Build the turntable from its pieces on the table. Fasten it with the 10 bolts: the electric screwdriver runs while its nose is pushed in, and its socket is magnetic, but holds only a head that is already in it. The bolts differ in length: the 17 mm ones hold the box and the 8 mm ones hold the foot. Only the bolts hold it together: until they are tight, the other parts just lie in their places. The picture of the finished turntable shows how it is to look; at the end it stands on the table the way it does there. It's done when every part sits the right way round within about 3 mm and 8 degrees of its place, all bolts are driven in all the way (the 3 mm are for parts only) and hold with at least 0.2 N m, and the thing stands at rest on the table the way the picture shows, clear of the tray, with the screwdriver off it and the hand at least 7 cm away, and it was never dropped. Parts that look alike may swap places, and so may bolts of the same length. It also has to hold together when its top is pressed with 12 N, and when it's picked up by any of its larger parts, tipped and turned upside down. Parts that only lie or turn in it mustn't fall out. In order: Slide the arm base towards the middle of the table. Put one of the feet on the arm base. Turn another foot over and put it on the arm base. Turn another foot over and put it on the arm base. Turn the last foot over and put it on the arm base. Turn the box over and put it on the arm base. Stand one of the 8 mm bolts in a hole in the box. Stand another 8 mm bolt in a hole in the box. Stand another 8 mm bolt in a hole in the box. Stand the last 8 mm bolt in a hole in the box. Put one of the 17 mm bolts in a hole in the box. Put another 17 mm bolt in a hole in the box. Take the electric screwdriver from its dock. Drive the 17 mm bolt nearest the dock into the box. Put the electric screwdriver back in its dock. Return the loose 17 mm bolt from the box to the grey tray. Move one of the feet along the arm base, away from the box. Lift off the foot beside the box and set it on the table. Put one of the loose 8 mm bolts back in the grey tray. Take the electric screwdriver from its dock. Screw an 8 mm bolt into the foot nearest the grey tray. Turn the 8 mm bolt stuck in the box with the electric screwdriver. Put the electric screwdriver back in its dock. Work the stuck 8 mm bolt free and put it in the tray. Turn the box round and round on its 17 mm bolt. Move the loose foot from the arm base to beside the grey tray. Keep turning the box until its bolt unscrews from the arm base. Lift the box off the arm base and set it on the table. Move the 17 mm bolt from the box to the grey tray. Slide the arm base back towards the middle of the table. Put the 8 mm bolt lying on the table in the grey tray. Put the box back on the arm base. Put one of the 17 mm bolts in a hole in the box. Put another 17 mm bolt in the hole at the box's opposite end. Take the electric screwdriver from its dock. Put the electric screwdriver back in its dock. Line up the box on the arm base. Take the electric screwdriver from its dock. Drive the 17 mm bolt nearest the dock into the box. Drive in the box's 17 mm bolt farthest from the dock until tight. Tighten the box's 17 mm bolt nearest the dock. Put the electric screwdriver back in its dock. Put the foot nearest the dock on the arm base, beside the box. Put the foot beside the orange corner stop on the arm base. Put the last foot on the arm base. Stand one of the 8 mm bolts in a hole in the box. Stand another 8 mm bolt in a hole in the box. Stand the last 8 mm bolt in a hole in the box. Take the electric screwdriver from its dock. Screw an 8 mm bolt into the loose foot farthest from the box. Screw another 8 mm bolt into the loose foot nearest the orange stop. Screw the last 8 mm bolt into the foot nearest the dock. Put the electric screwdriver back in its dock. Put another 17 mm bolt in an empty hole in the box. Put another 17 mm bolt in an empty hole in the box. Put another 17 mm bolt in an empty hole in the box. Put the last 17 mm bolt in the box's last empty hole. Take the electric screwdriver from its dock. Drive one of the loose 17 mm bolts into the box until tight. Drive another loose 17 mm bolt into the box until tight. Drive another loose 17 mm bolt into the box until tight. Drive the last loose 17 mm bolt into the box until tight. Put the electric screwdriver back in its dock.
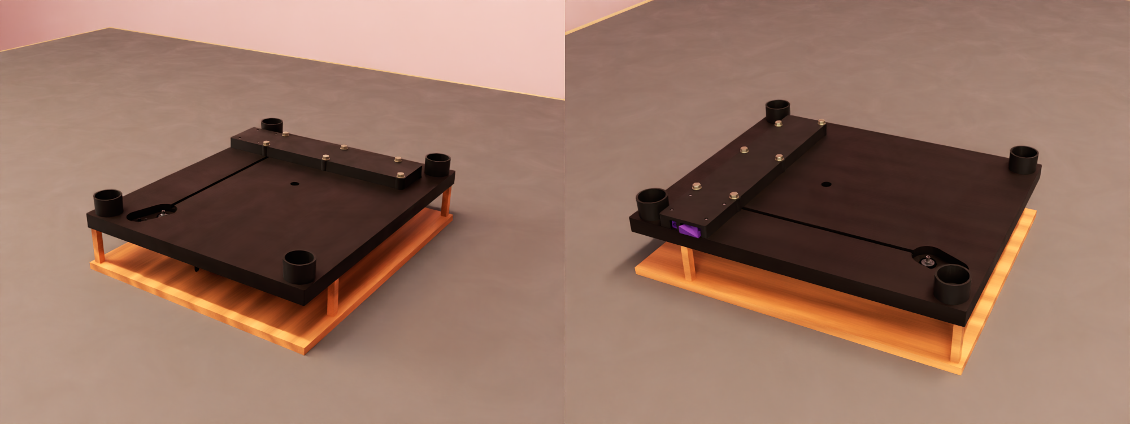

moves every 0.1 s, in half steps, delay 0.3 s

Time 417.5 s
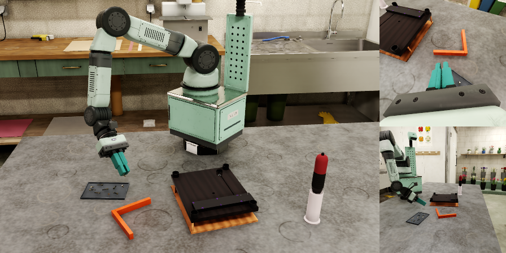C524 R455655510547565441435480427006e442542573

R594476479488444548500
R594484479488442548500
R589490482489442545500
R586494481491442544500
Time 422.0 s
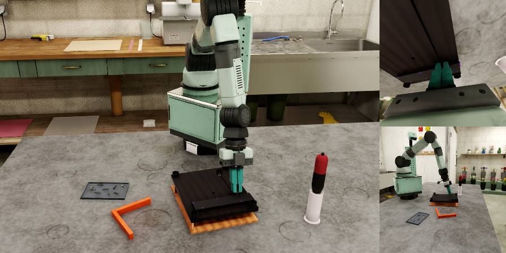C524 R542664489503594467599502516006e526532534

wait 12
R500502500
R500504500
hold
R500502500
hold
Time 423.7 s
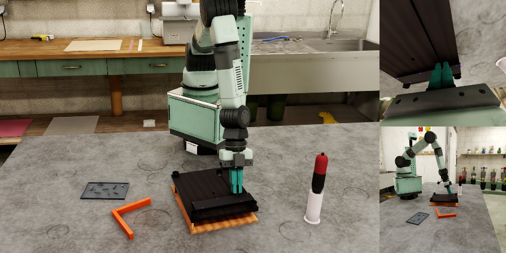C524 R542664489503594467599502516006e526532534

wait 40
R500500500500500500514
R500500500500500500505
hold
hold
hold
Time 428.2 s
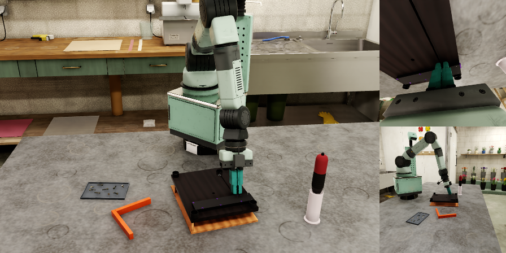C524 R542664489503594467599502516007e526532533

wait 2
R500496500
R500492500
R500484500
R502478499
R502476499
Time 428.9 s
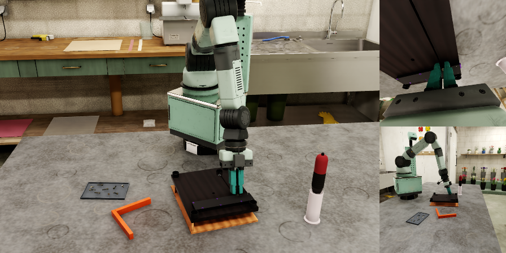C524 R542664489503594467599502516011e526532534

R495476503501502497500
R477470508504510491500
R457474517511520482521
R431488525520536470500
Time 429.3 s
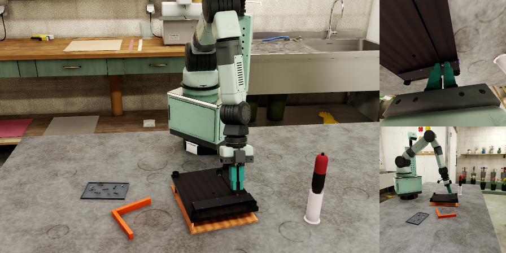C524 R542660489504594467599502516011e528528537

R416506531528548459500
R415512532530556456500e392512496
R424512529531558457500
R426512528532560459500
